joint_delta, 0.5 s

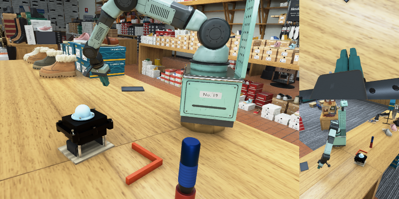R joints -3 64 -19 81 -17 43 111, 534 -216 87, -12 -47 -88, -97 24 1, 6. Camera 81 870 389, 17 -93 -32, -98 -19 4

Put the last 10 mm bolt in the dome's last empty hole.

R457406639551657458112497
